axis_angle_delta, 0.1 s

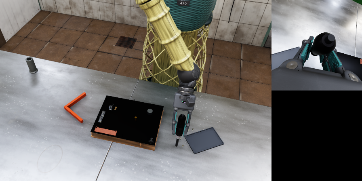R 794 16 899, 64 -5 -76, -10 -100 -2, 29. Base. Camera 1410 -82 1762, -68 -9 -73, -13 99 0

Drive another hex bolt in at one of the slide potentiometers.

position: 0.0 -0.1 0.0; rotation: 0.03 0.00 -1.00 2.8; gripper: 0.0
base: 0.0 0.0 0.0
